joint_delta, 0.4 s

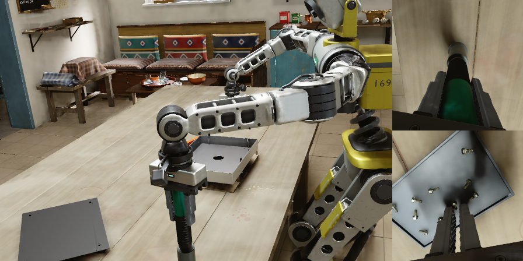R joints 94 70 -122 87 -84 60 120, 420 -440 17, 2 5 -100, -96 28 0, 7. L joints 107 71 -113 57 -82 87 52, 432 593 167, -1 1 -100, 92 -39 -1, 32. Torso joints 368. Base. Camera 238 1359 647, 18 -92 -34, -98 -16 -7

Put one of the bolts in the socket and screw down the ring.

R499499500499500499500493 L499500500499502498499468 B500500500
